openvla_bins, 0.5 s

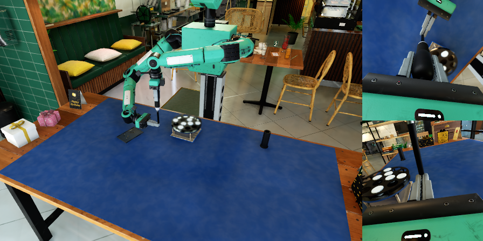R -144 24 1402, 92 23 -32, -40 51 -77, 2. L -134 -130 1297, 0 84 55, 16 -54 83, 35. Base. Camera 915, 0 -84 -55

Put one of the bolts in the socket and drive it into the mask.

128 128 129 128 128 128 32 128 128 128 128 128 128 0 128 128 128
